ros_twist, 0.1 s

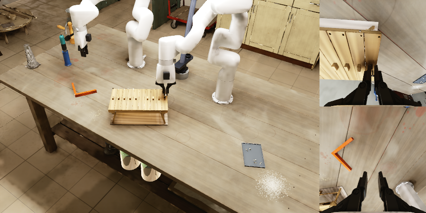R 371 -480 200, 0 0 -100, -92 -39 0, 24. L 366 116 159, 21 15 -97, -60 80 -1, 6. Camera 1419 793 1126, -63 -42 -65, -56 83 0

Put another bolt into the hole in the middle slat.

right_twist: {linear: {x: 0.000, y: 0.000, z: 0.000}, angular: {x: 0.00, y: 0.00, z: 0.00}}
right_gripper: {position: 0.024}
left_twist: {linear: {x: 0.012, y: -0.222, z: 0.012}, angular: {x: 0.25, y: -0.29, z: -0.14}}
left_gripper: {position: 0.000}
